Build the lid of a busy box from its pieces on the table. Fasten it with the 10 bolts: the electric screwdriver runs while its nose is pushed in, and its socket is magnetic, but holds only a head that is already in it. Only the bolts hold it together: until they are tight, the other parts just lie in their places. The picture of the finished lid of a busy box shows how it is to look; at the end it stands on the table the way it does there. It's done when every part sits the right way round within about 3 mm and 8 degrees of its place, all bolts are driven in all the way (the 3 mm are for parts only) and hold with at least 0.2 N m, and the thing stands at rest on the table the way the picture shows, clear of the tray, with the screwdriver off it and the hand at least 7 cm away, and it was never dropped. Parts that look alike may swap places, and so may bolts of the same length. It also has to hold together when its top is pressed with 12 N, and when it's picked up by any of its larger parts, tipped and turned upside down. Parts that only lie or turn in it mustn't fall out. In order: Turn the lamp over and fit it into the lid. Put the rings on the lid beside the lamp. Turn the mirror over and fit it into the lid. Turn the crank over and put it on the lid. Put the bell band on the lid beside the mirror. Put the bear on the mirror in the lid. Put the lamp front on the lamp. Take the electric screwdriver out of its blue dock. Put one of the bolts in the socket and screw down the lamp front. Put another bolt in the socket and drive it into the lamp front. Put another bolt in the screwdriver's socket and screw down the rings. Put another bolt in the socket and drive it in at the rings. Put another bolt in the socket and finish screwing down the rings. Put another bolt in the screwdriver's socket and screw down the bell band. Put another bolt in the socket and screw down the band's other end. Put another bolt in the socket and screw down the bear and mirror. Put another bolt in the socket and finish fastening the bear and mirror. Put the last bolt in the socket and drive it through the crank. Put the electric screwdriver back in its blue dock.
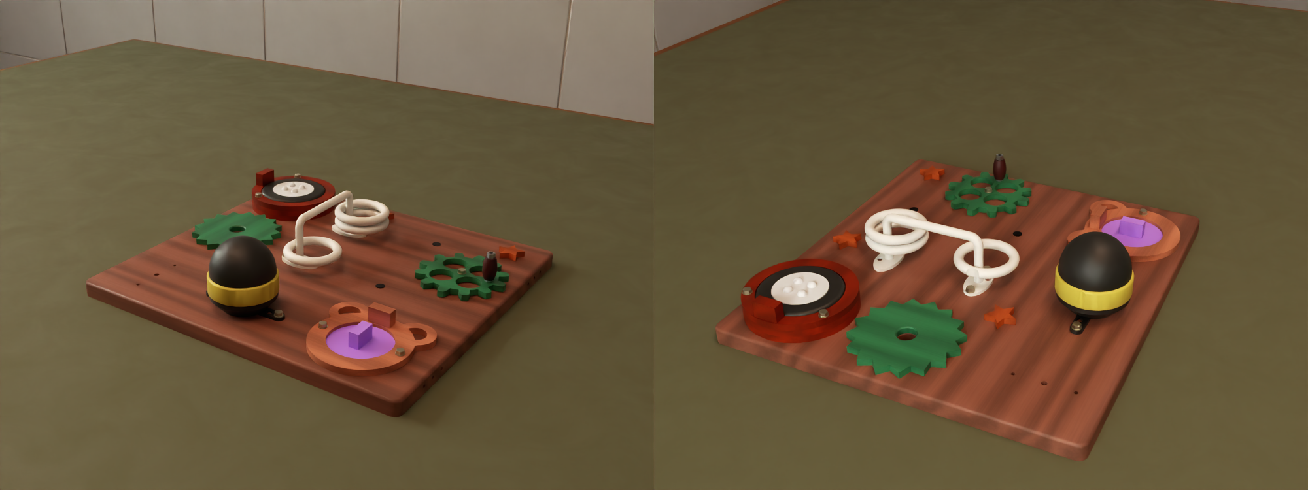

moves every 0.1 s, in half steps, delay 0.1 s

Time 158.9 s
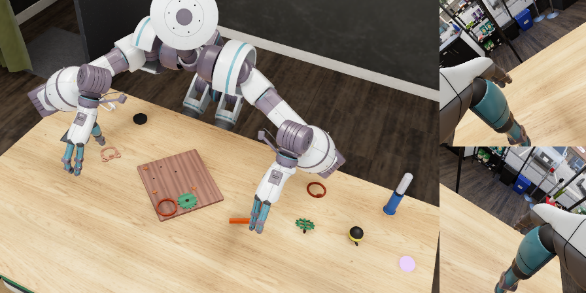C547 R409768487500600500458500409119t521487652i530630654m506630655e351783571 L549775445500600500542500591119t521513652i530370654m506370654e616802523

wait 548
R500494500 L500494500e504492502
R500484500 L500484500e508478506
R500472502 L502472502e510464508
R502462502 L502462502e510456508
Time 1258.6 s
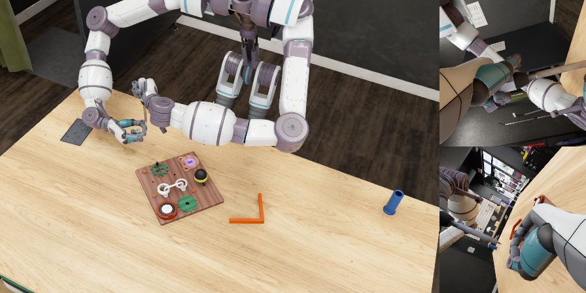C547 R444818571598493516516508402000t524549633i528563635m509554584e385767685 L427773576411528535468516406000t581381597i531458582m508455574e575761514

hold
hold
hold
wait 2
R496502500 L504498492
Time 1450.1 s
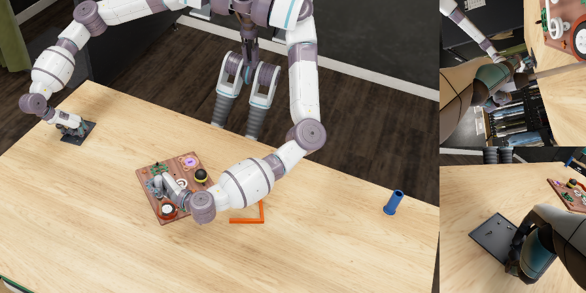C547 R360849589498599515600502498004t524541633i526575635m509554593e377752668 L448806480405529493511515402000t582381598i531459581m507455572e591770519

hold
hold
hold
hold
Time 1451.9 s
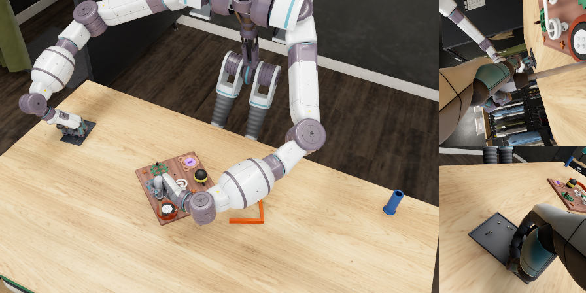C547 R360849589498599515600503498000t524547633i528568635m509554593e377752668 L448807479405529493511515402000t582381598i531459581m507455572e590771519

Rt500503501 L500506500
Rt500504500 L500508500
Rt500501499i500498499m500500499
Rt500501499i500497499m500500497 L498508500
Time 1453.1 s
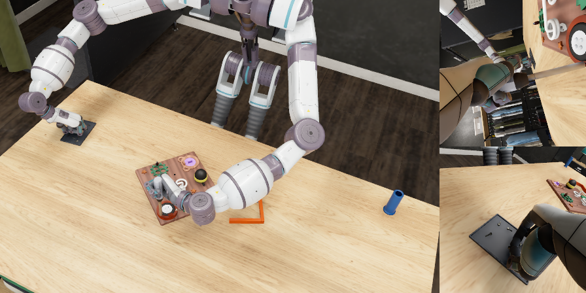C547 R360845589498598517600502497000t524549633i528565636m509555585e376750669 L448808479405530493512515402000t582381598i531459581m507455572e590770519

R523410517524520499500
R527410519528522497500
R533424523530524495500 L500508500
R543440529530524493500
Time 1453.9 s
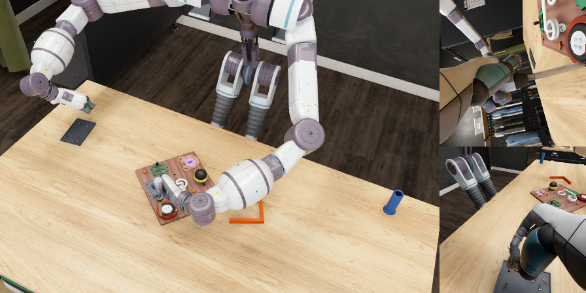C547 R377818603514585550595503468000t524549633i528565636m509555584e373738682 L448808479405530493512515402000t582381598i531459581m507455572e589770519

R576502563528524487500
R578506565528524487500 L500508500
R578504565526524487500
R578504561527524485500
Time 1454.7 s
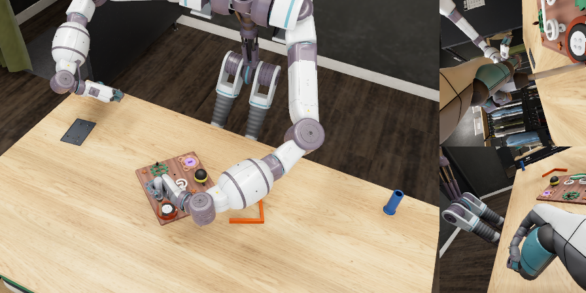C547 R409817625546556568581505441000t524549633i528565636m509555584e375735696 L448808479405530493512514402000t582381598i531459581m507455572e589771519

R556508450521524479500
R548510430521524479500
R547510416519524477500
R545510408519524477500e506554444 L500510500
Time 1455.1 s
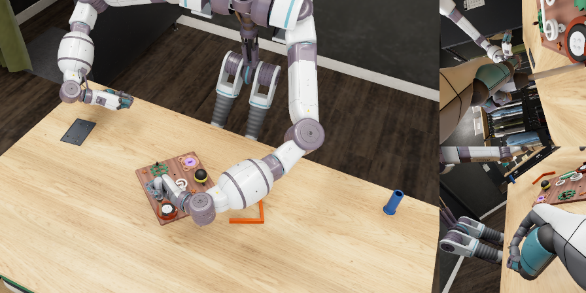C547 R421818614564538566570505429000t524549633i528565636m509555584e376744689 L448809479405530493512514402000t582381598i531459581m507455572e589771519

R549508406519524477500
R549508406519524479500
R549508410519524477500
R547506412517524479500 L502508502
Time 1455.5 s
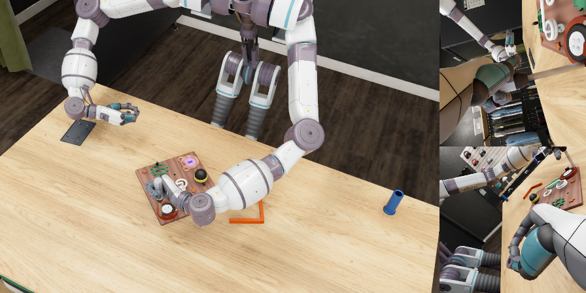C547 R431818594579518559559504419000t524549633i528565636m509555584e378755677 L448809479405531493512515402000t582381598i531459581m507455572e589771519

R545506417517524479500
R541506425515522480500 L500508500
R534506439513518484500
R526504451510514488500 L500508500
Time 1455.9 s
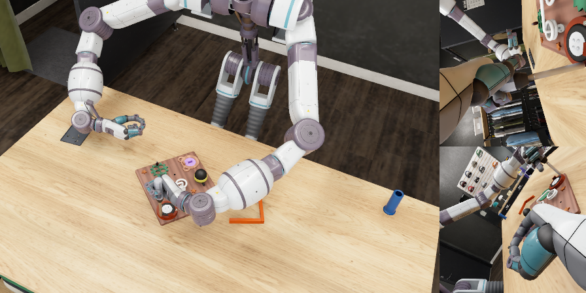C547 R441818578588499547547506412000t524549633i528565636m509555584e382764670 L448809479405530493512515402000t582381598i531459581m507455572e589771519

R517502467506510492500
R511504480504506496500
hold
hold
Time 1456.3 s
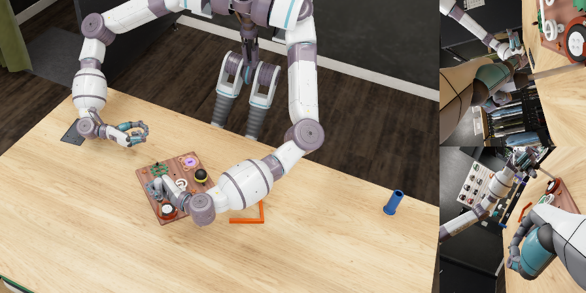C547 R444818572590493543543508410000t524549633i528565636m509555584e383767669 L448809479405530493512515402000t582381598i531459581m507455572e589771519

hold
hold
hold
hold
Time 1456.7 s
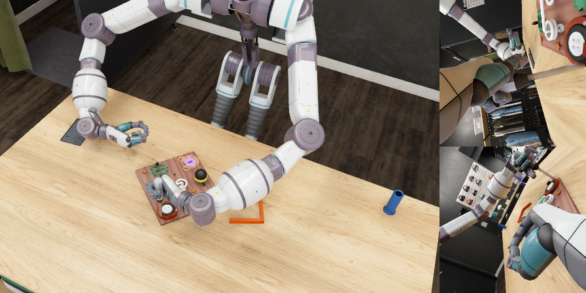C547 R444818572590493542543508410000t524549633i528565636m509555584e383767669 L448809479405530493512515402000t582381597i531459581m507455572e589771519

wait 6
L500508500
hold
L500510502
hold
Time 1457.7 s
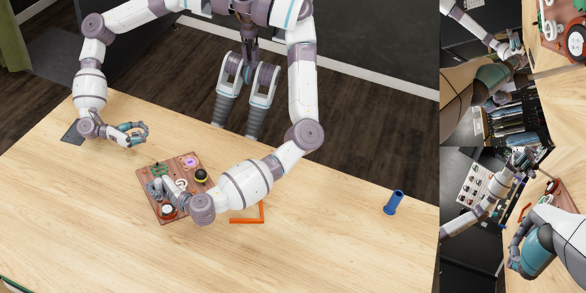C547 R444818572590493542543508410000t524549633i528565636m509555584e383767669 L448809479405530493512515402000t582381597i531459581m507455572e589771519

hold
L500508500
hold
R500500498
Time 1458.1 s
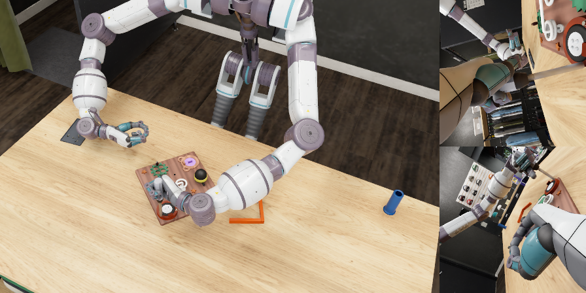C547 R444818572590493542543508410000t524549633i528565636m509555584e383767669 L448809479405531493512514402000t582381598i531459581m507455572e589771519

hold
hold
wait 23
L500504500
L500498500
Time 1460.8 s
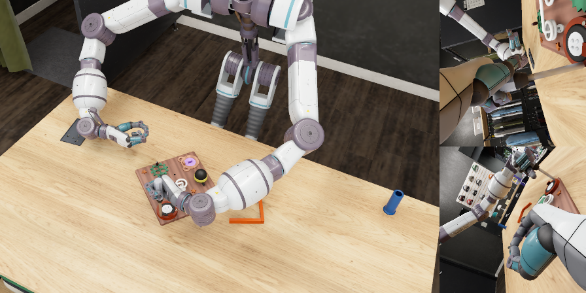C547 R444818572590493542543508410000t524549633i528565636m509555584e383767669 L448809479405531493512515402000t582381598i531459581m507455572e589771519

L496496508494500500500
L487502526480500491500
L481508541469500485500
L480512547463500483500
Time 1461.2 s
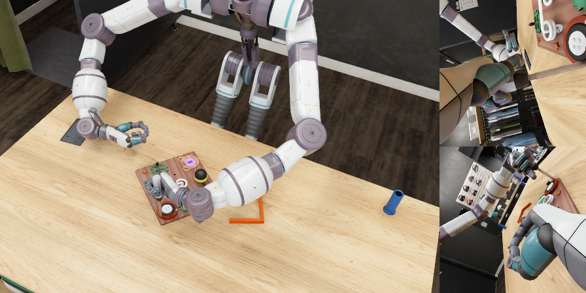C547 R444818571590493542543508410000t524549633i528565636m509555584e383767669 L447809482406534490512505401000t583381598i531459581m507455572e591769518

L480516545463500483500e517460481
L478520543465500483500
L483518533473500485500
L489508518486500492500
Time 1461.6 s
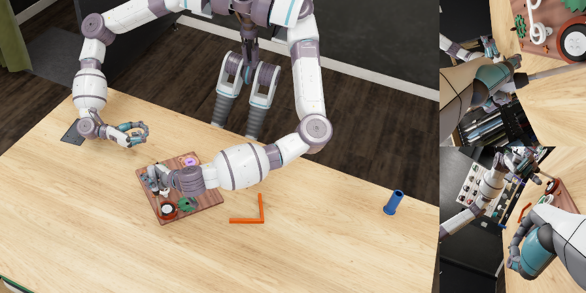C547 R444818571590493542543508410000t524549633i528565636m509555584e383767669 L442813492411542479511476404000t583382598i531459581m507455572e594760514

L498500504
L500494500
L502492500
L500492500
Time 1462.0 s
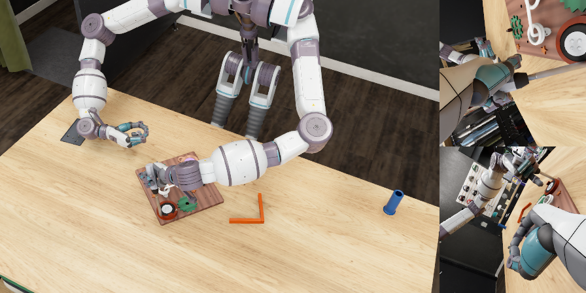C547 R444818571590493542543508410000t524549633i528565636m509555584e383767669 L442813492412542479511474404000t583382598i531459581m507455572e594759513

L500494500
hold
L500498500
hold
hold
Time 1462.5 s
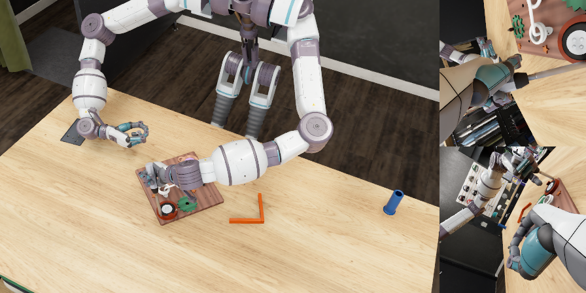C547 R444818571590493542543508410000t524549633i528565636m509555584e383767669 L442812492412542479511475404000t583382598i531459581m507455572e594759513

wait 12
L500500500498500498500
hold
hold
hold
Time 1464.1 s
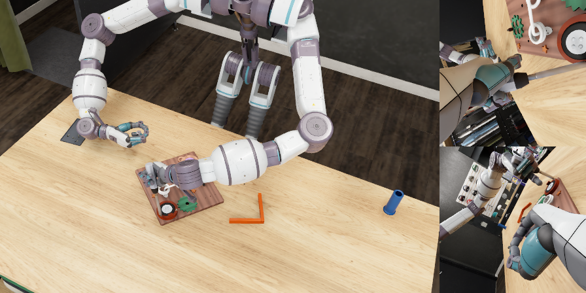C547 R444818571590493542543508410000t524549633i528565636m509555584e383767669 L442812492412542479511474404000t583382598i531459581m507455572e594758513

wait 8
L500494502
L500484502
L498466506
L496444510502502498500
L491426526504502500500
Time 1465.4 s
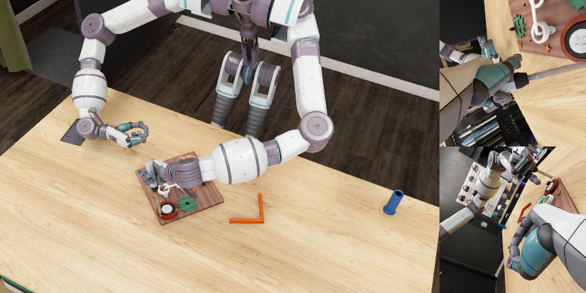C547 R444819571590493542543508410000t524549633i528565636m509555584e383767669 L441809492412542478511474404000t583382598i531459581m507455572e595757513

L484422545508504502500
L480430567512506502500
L475434577514506504500
L473440583514506506500e492492496
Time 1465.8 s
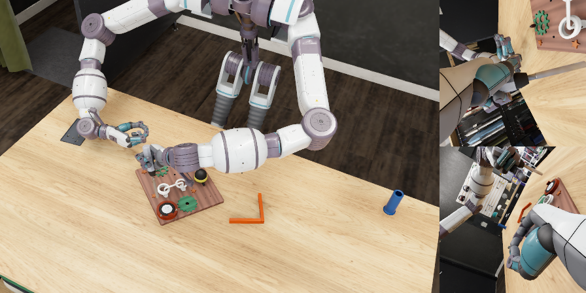C547 R444819571590493542543508410000t524549633i528565636m509555584e383767669 L438792503411542484509480402000t583382598i531459581m507455572e595751510

L475442589516508507500
L477442589516508507500
L477442587516508507500
L475444587516508507500
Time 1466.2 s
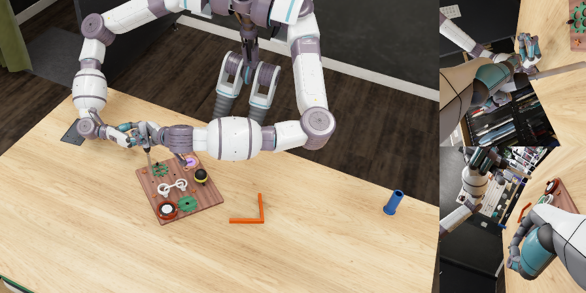C547 R444819571590493542543508410000t524549633i528565636m509555584e383767669 L433782519408539491506489401000t583382598i531459581m507455572e593750510

L473444589518508507500
L473442589518508507500
L475442587516508507500
L477444585514508506500
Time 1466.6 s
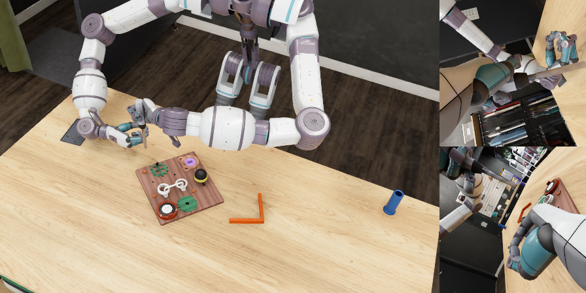C547 R444819571590493542543508410000t524549633i528565636m509555584e383767669 L427769540406535500501503400000t583382598i531459581m507455572e587751510

L477450581514508504500
L482458571514506504500
L484464557510506504500
L491474542508504504500
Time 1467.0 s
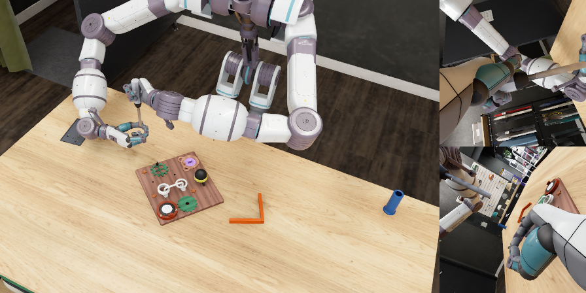C547 R444818571590493542543508410000t524549633i528565636m509555584e383767669 L423759556405531508496512401000t583382598i531459581m507455572e581752510

L493480528
L497490516504502500500
hold
hold
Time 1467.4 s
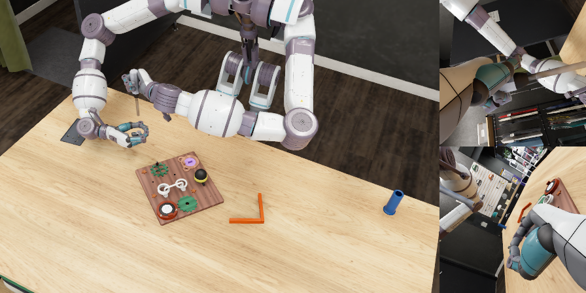C547 R444818571590493542543508410000t524549633i528565636m509555584e383767669 L421755561405529510494515401000t583382598i531459581m507455572e579753511

hold
hold
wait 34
Rt500502499
hold
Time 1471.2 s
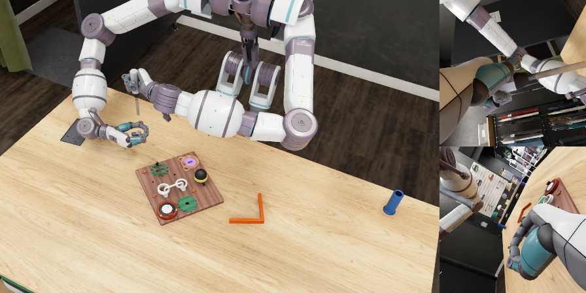C547 R444819571590493542543508410000t524549633i528565636m509555584e383767669 L421756561405529511494515401000t583382598i531459581m507455572e579753511

hold
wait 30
L500500502
R500500500500496500500 L502506504
R500500500500492500500 L504518510
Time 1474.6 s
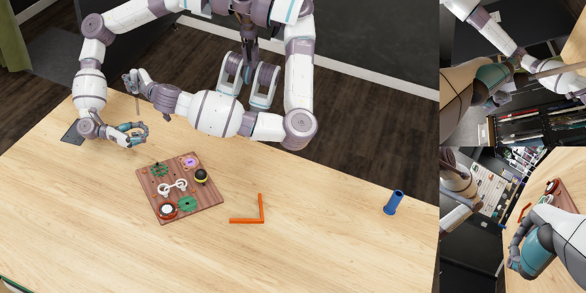C547 R444818571590493542543508410000t524549633i528565636m509555584e383767668 L421756561405529511494515401000t583382598i531459581m507455572e579753511

R502498498500486500500 L507536518
R502498498500484500500 L511550526
R502500498500486500500 L515562531
R500500498500492500500 L517568533
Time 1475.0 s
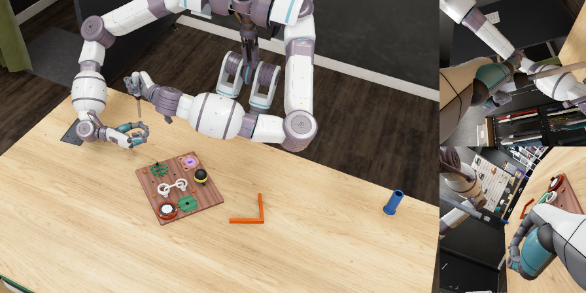C547 R444818572587493549550508414000t524549633i528565636m509555584e383768664 L422762565405529511494515401000t583382598i531459581m507455572e580757512

R500500498500496500500 L515562531
L511548526
R500500502 L507532518
L504522512
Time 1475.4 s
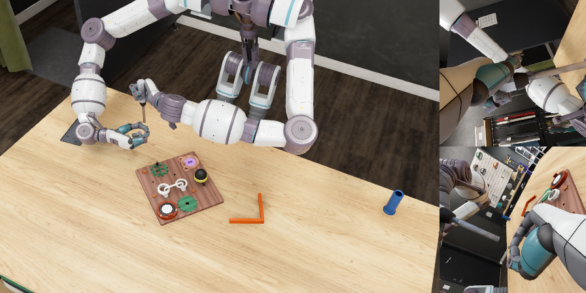C547 R444818571585493553553508416000t524549633i528565636m509555584e384768662 L425775571405529510494515401000t583382598i531459581m507455572e583765516

hold
hold
hold
hold
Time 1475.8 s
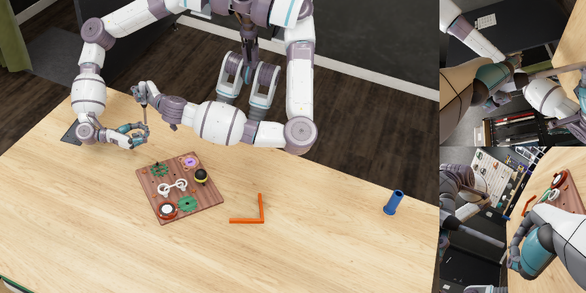C547 R444818572585493553553508416000t524549633i528565636m509555584e384768662 L426778572405529511494515401000t583382598i531459581m507455572e583766516

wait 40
Rt500503498
hold
hold
hold
hold
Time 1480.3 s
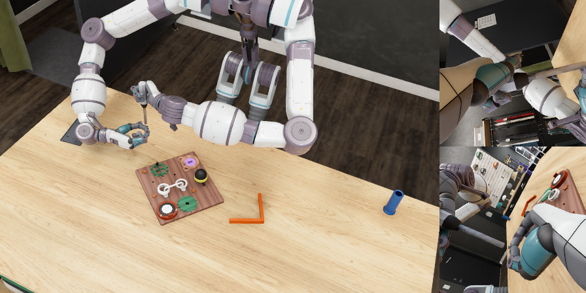C547 R444818572585493553553508416000t524549633i528565636m509555584e384768662 L426778572405529511494515401000t583382598i531459581m507455572e583766516

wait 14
L502500500
L504502500
L506506498500500498500
L508510498
L506512498
L502512500
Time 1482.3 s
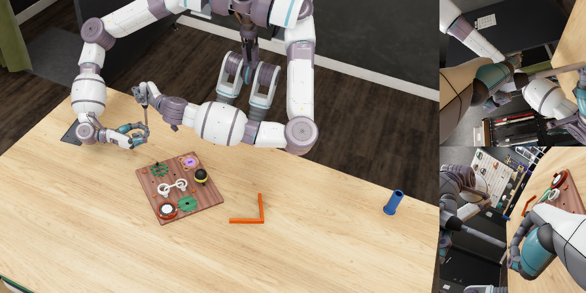C547 R444818572585493553553508416000t524549633i528565636m509555584e384768662 L427779572405530511494515401000t583382598i531459581m507455572e585767517

hold
L500502500
hold
hold
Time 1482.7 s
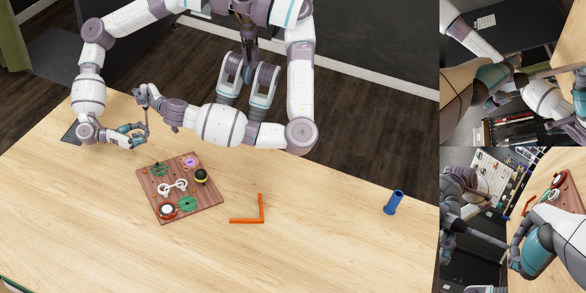C547 R444818572585493553553508416000t524549633i528565636m509555584e384768662 L427781572405530511494515401000t583382598i531459581m507455572e585768517

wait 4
L500500502
hold
Rt501502499 L500500500
hold
hold
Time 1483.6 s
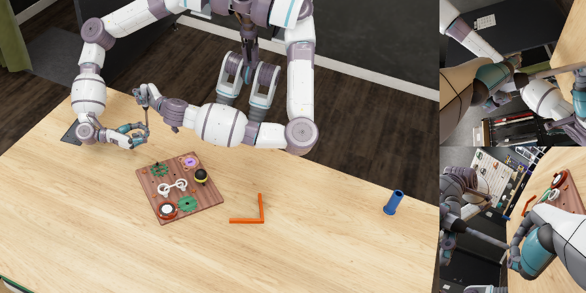C547 R444818572585493553553508416000t524549633i528565636m509555584e384768662 L427781572405530511494515401000t583382598i531459581m507455572e585768517

L500502500
L500504500
hold
R500498500 L500502500
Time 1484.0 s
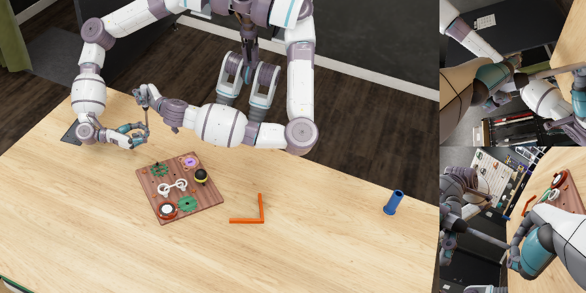C547 R444819572585493553553508416000t524549633i528565636m509555584e384768662 L427781572405530511494515401000t583382598i531459581m507455572e585768517

hold
L502500500
L502496500
L502492500
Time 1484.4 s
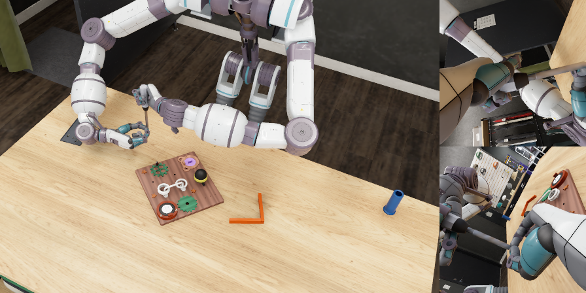C547 R444818572585493553553508416000t524549633i528565636m509555584e384768662 L427781572405530511494515401000t583382598i531459581m507455572e585768517

L500488500
L500480500
Ri501497498 L500474500
L500470500
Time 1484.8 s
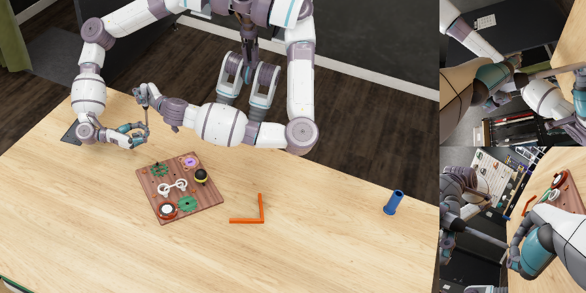C547 R444818572585493553553508416000t525549633i528565636m509555584e384768662 L427778572405529511494515401000t583382598i531459581m507455572e585766516

R500502500t500502499 L500472502
Ri500498499 L500478502e496474488
L500488500
hold
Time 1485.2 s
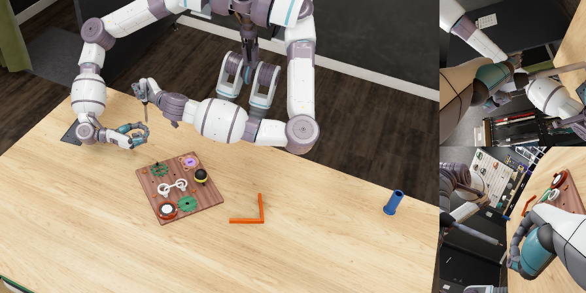C547 R444818572585493553553508416000t524550633i528565636m509555584e384768662 L427773572405530510494515401000t583382598i531459581m507455572e584762514

L502500500
hold
hold
hold
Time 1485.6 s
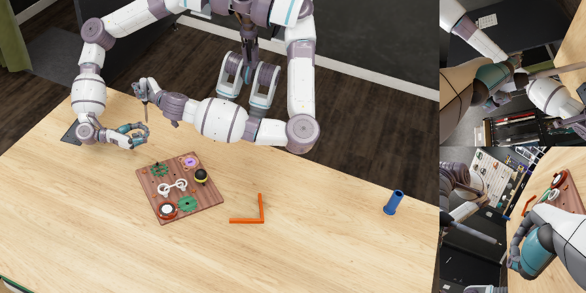C547 R444818572585493553553508416000t524550633i528565636m509555584e384768662 L427773572405530511494515401000t583382598i531459581m507455572e584762514

hold
hold
hold
hold
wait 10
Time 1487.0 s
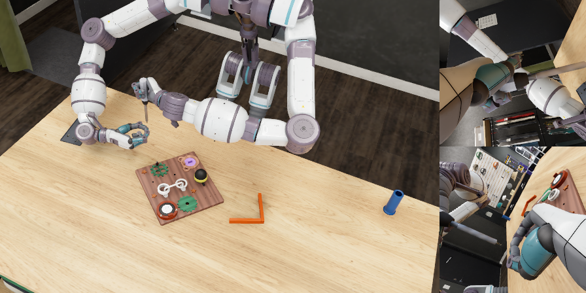C547 R444818572585493553553508416000t524550633i528565636m509555584e384768662 L427773572405530511494515401000t583382598i531459581m507455572e584762514

hold
hold
hold
hold
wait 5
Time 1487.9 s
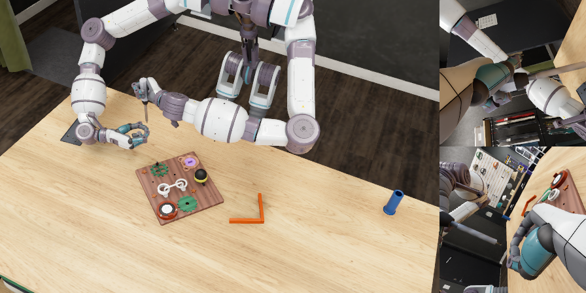C547 R444818572585493553553508416000t524550633i528565636m509555584e384768662 L427773572405530511494515401000t583382598i531459581m507455572e584762514

hold
hold
hold
hold
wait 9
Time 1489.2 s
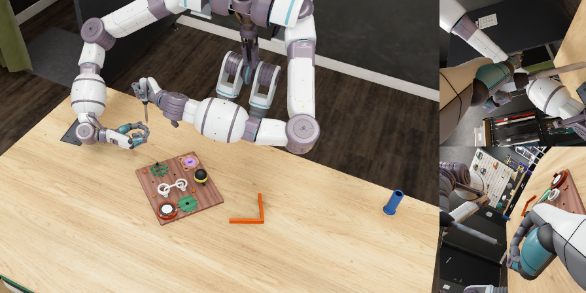C547 R444818572585493553553508416000t524550633i528565636m509555584e384768662 L427773572405530511494515401000t583382598i531459581m507455572e584762514

hold
hold
hold
hold
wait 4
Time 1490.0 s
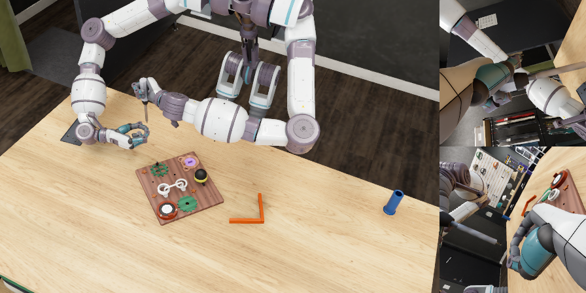C547 R444818572585493553553508416000t524550633i528565636m509555584e384768662 L427773572405530511494515401000t583382598i531459581m507455572e584762514

hold
hold
hold
hold
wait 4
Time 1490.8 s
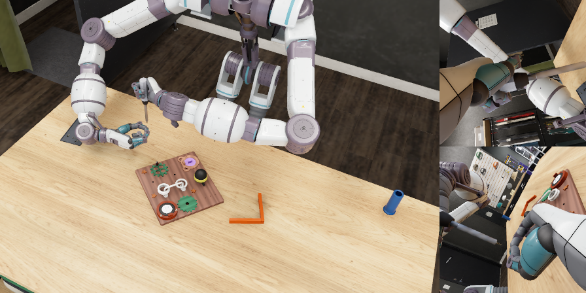C547 R444818572585493553553508416000t524550633i528565636m509555584e384768662 L427773572405530511494515401000t583382598i531459581m507455572e584762514

hold
hold
hold
hold
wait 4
